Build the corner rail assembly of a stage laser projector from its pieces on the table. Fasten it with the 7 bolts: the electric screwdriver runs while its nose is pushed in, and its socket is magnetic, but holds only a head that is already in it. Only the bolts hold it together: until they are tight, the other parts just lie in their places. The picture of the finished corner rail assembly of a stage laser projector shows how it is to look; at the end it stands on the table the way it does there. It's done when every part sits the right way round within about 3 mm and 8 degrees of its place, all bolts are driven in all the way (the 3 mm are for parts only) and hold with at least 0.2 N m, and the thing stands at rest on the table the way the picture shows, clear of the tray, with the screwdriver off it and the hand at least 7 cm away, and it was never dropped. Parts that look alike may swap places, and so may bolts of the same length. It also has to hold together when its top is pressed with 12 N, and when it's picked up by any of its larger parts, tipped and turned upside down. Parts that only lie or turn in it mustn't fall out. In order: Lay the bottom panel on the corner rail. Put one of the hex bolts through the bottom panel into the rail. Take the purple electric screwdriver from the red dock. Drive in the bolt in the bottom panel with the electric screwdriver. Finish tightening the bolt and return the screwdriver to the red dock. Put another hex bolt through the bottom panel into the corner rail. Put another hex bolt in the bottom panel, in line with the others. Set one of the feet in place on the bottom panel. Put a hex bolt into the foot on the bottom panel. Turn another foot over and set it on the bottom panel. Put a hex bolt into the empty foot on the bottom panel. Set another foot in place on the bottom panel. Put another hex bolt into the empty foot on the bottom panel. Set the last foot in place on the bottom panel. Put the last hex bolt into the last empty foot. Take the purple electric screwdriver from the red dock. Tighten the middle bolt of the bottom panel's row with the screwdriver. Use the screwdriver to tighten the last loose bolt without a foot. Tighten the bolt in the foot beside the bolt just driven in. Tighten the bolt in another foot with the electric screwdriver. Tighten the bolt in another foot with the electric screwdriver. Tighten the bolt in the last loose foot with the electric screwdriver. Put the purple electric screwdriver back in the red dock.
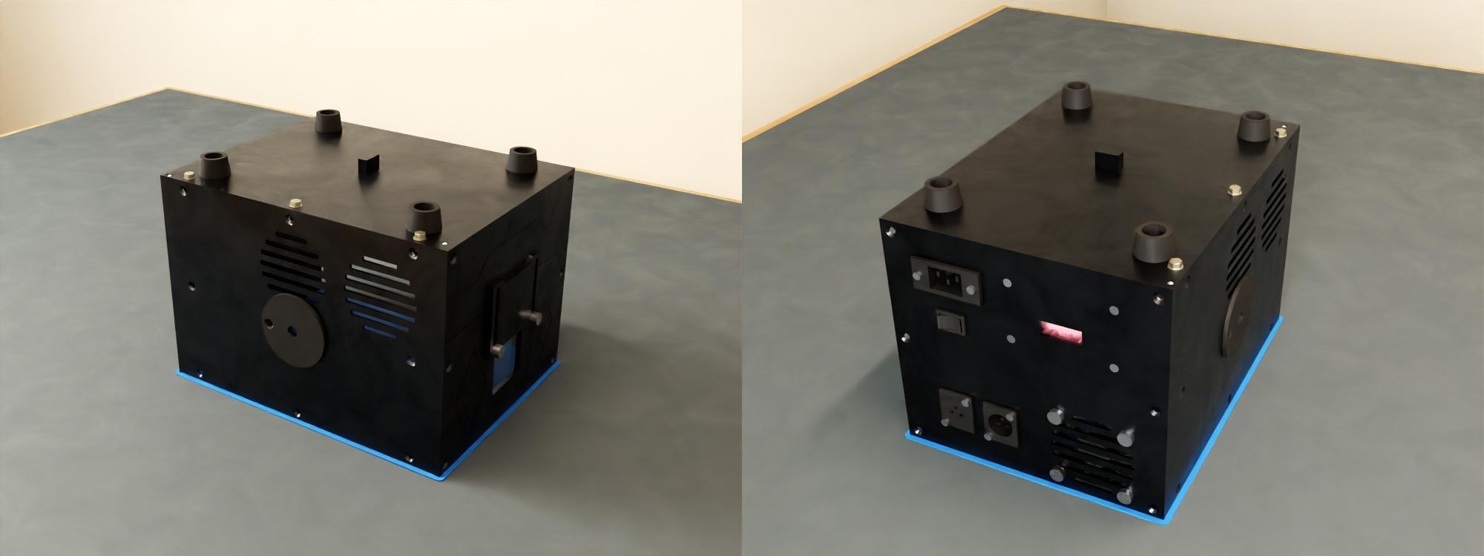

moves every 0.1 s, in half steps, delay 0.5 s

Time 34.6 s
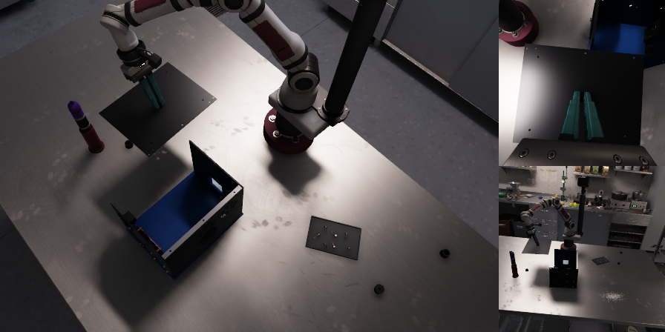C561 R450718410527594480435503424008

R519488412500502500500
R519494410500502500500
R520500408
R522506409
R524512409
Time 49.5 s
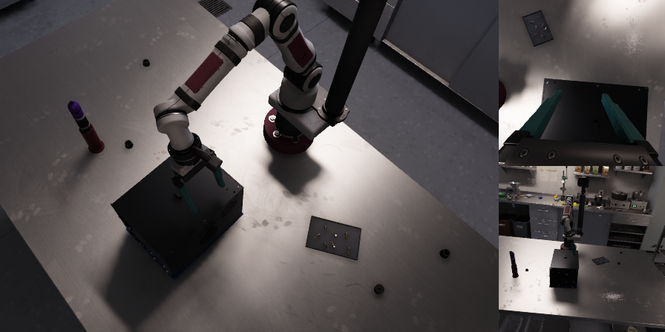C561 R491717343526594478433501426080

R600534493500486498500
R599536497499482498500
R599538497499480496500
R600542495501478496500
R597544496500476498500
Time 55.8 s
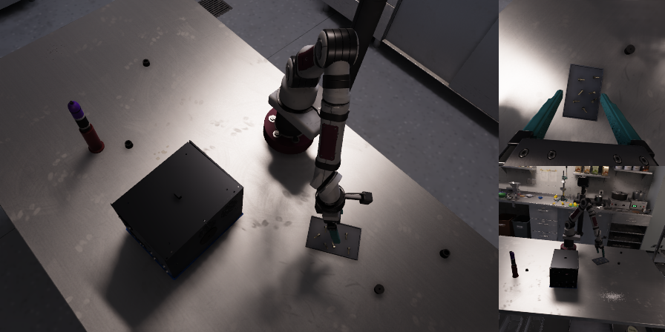C561 R572753340533594495483501401067

R475528500494450534500
R479526501495456530500
R485522501496466524500
R492516500498480516500
R496508499
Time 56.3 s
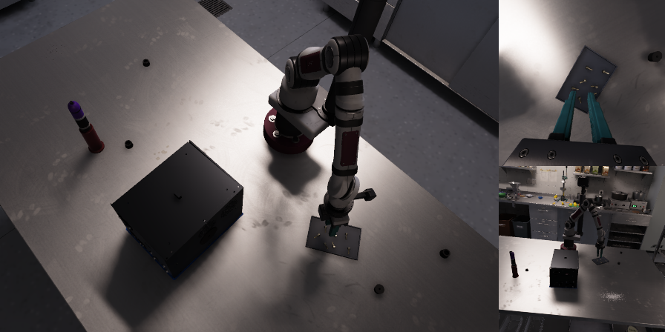C561 R567758340504600499528498404023

R498502500500498502500
hold
hold
hold
hold
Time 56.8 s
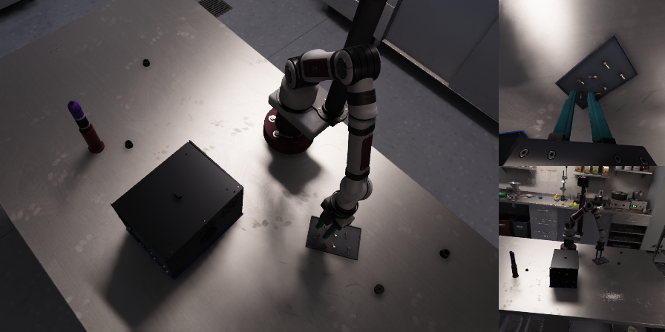C561 R564763340487599495551503414023

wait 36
R500500500500500500495
R500510502500494500500
R500522502500488500500
R500524502500490500500
R500520502
R500516500500498500500
R498512500
hold
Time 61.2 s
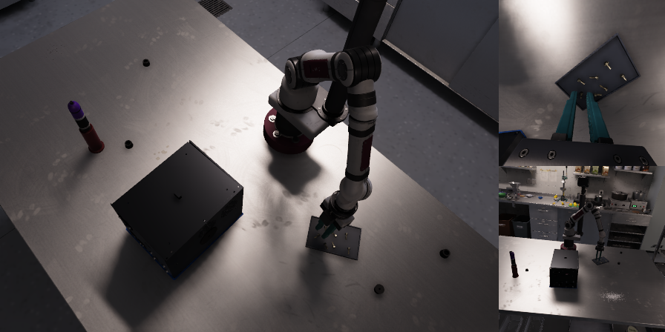C561 R564766340487599495555503417018

hold
R500504500
hold
hold
hold
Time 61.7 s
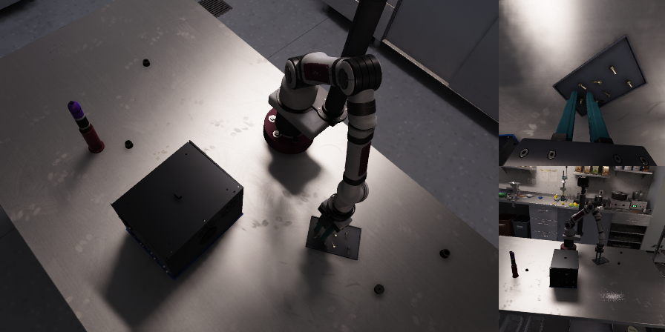C561 R564769341488599494557503418018

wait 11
R500504500500500500483
hold
hold
hold
hold
hold
hold
hold
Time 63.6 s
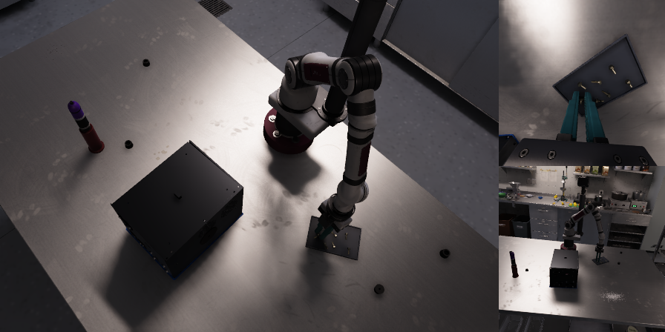C561 R564769340487599494557503418009

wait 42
R498500501
R492490500504496499500
R486476499511490498500
R480464497515486497500
R474458498519482496500
R466458498523480497500
R461458499526476496500
R455454500528474496500
R451452499530472495500
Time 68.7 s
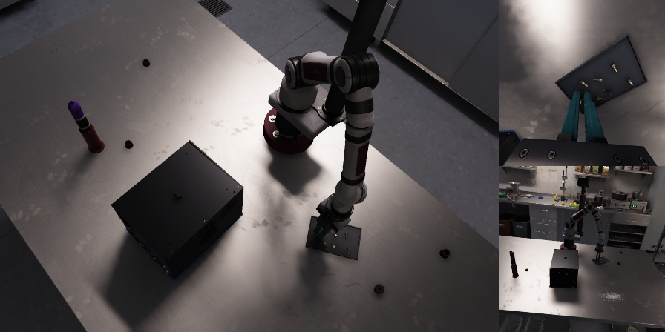C561 R562767341488599497560505420009

R449450498534468496500
R447452498536466496500
R444456501538466497500
R441458505538464497500
R443458507538464497500
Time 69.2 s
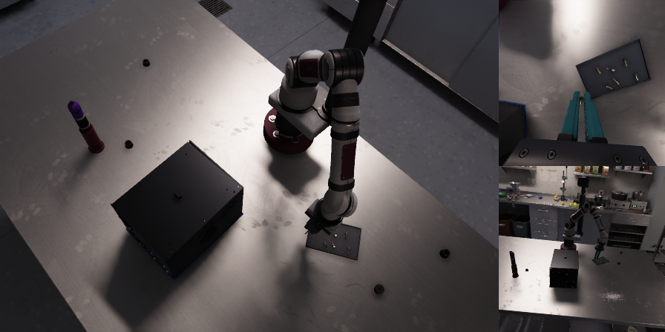C561 R552754340491598518576518438009

R444456509538464497500
R448456512538466497500
R447458514538466497500
R447460514538466497500
R447462516538464497500
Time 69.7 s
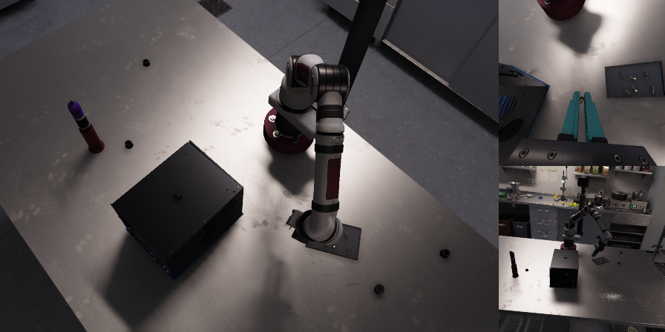C561 R538742341487589545591528471009

R446462520538464497500
R444460522538464497500
R440456527542462496500
R437456530546458495500
R437460532546456495500
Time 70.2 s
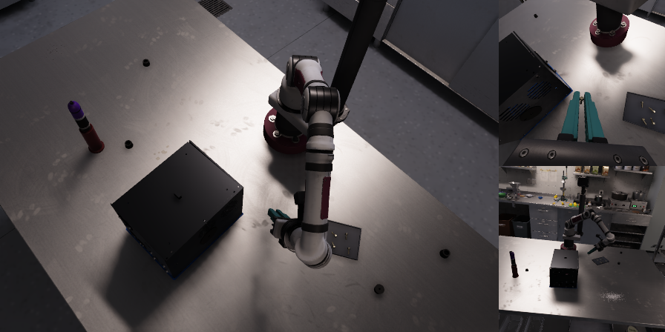C561 R524730344474571565596527509009

R439470531544458496500
R454488522533466498500
R471502512523478499500
R487506503511488498500
R496502501504496499500
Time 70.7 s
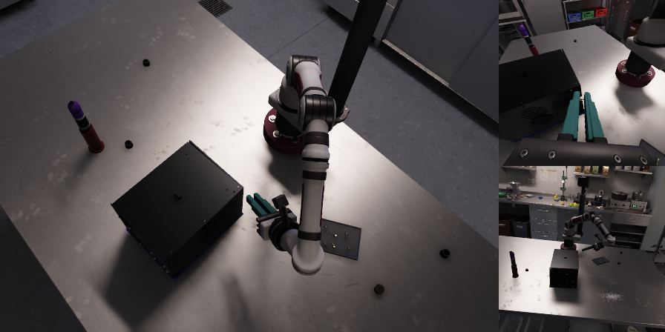C561 R509719351454548574587510548009

hold
hold
hold
hold
hold
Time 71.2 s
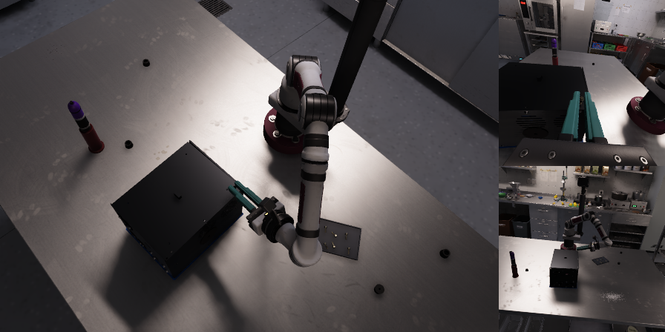C561 R501717355439533572576496565009

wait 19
R498502500
R498504500
R500506500
hold
R500504500
hold
R500502498
R500502498
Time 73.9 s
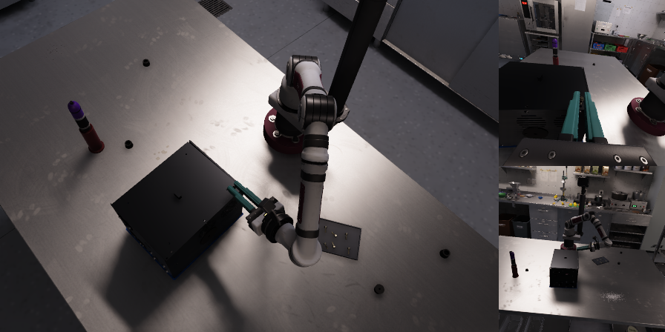C561 R500718355439533572575496566009

R500502500
R500504502
R500504500
R500506498
R502506499
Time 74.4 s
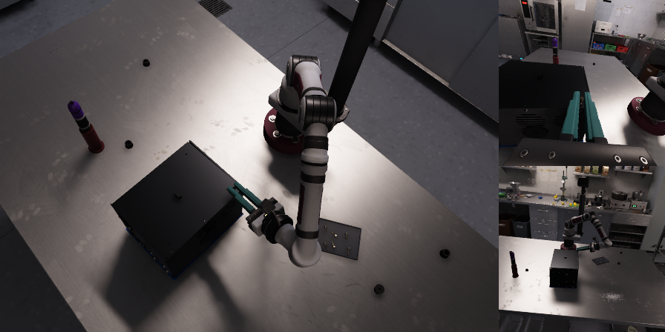C561 R501719355439533572575496566009

R500500500
hold
hold
hold
hold
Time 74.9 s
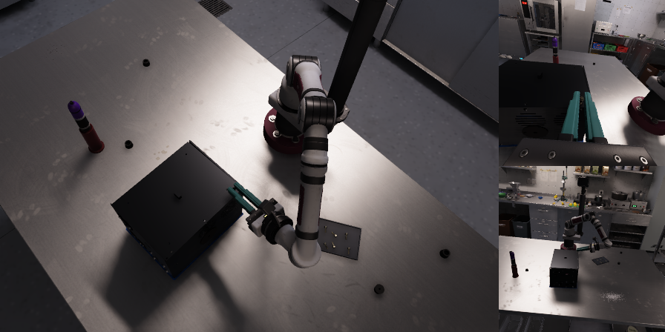C561 R500719355439533572575496565009

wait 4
R500502502
R500502500
R500502498
hold
R502502499
hold
R502502500
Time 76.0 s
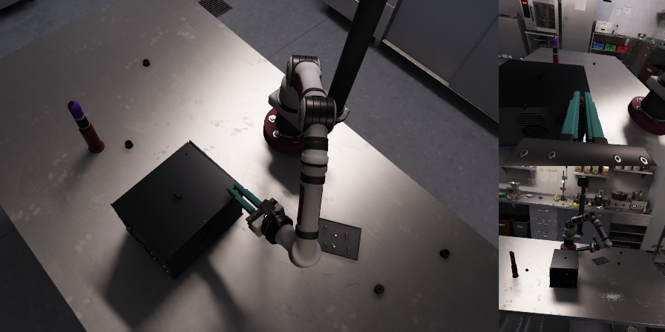C561 R500719355439533572575496566009

hold
R499500504
hold
R497502503
R498502500
hold
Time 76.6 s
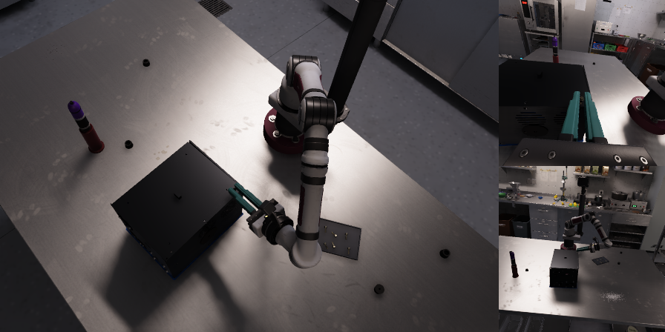C561 R501720355439533572575496566009

hold
hold
hold
hold
hold
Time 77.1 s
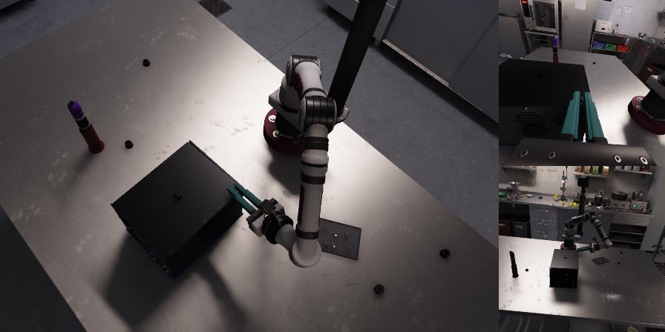C561 R501720355439533572575496565009

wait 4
R500502500
R500504500
R500506498
R500506498
R500506498
R500506500
R500506500
hold
R502504500
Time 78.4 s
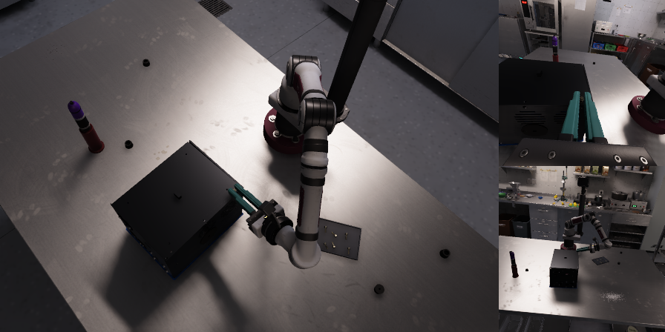C561 R501721355439533572575496565009

R500504500
hold
R498502500
hold
R499502498
